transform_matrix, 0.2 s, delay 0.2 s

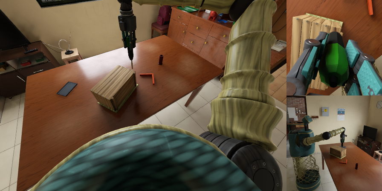R 741 -117 360, 1 1 -100, -75 -66 -1, 31. Base. Head -16 54. Camera 121 -21 677, 56 -17 -81, -28 -96 0
matrix: 0.663 -0.748 0.007 0.741 -0.748 -0.663 0.007 -0.117 -0.001 -0.010 -1.000 0.360; gripper: 0.031
base: 0.000 0.000 0.000
head: -0.288 0.942

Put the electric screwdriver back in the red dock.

matrix: 0.663 -0.748 0.006 0.765 -0.748 -0.663 0.006 -0.097 -0.001 -0.009 -1.000 0.376; gripper: 0.022
